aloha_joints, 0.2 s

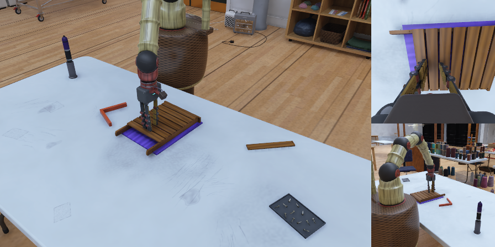R joints -31 47 24 68 0 41 125, 628 363 58, 1 0 -100, -100 7 -1, 35. Torso joints 266. Base. Camera 1422 1131 828, -66 -49 -58, -60 80 0
[-0.545, 0.820, 0.417, 1.185, -0.001, 0.712, 2.190, 0.26, 0.266, 0.000, 0.000, 0.000]

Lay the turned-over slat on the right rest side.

[-0.545, 0.820, 0.417, 1.186, -0.001, 0.712, 2.191, 0.34, 0.266, 0.000, 0.000, 0.000]
